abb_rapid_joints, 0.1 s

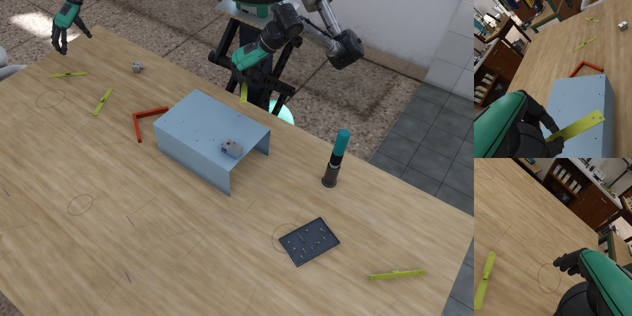R joints 33 48 -7 99 46 -81 11, 558 -382 199, 0 0 -100, 100 0 0, 96, tips 15 -12 123, 21 106 124, 4 106 125, -13 107 122, -28 104 102. L joints 39 53 -3 108 83 -97 -23, 465 291 301, -1 0 -100, -61 79 0, 0, tips 15 -37 123, 16 -57 125, 7 -44 67, -10 -41 60, -21 -41 55. Torso joints 265. Base. Camera 1153 781 1013, -50 -38 -78, -60 80 -1
T_ROB_R: MoveAbsJ [32.8,48.3,-7.1,98.9,45.7,-81.0,11.5], vmax, fine, tool0;
T_ROB_R: g_MoveTo 96.0;
T_ROB_R: Set_thumb [15.0,-12.0,123.1];
T_ROB_R: Set_index [21.1,105.7,124.2];
T_ROB_R: Set_middle [4.0,106.2,125.3];
T_ROB_R: Set_ring [-12.5,106.7,121.6];
T_ROB_R: Set_little [-28.1,104.4,102.2];
T_ROB_L: MoveAbsJ [39.4,52.5,-2.8,107.8,83.4,-97.4,-23.4], vmax, fine, tool0;
T_ROB_L: g_MoveTo 0.0;
T_ROB_L: Set_thumb [15.5,-37.5,123.4];
T_ROB_L: Set_index [15.9,-57.4,124.9];
T_ROB_L: Set_middle [6.8,-44.0,67.2];
T_ROB_L: Set_ring [-10.1,-41.1,60.3];
T_ROB_L: Set_little [-21.3,-40.7,54.5];
Set_torso [264.9];
Set_base [0.0,0.0,0.0];

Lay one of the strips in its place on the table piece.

T_ROB_R: MoveAbsJ [32.9,48.3,-7.2,99.2,45.5,-81.2,11.7], vmax, fine, tool0;
T_ROB_R: Set_thumb [14.9,-11.9,123.1];
T_ROB_L: MoveAbsJ [39.0,52.6,-2.4,107.7,83.6,-97.3,-23.7], vmax, fine, tool0;
T_ROB_L: Set_thumb [15.5,-39.9,122.6];
T_ROB_L: Set_index [15.8,-55.4,123.8];
T_ROB_L: Set_middle [6.7,-44.0,67.2];
T_ROB_L: Set_ring [-10.2,-41.2,59.9];
T_ROB_L: Set_little [-20.5,-39.9,55.1];
Set_base [1.9,-24.6,0.1];
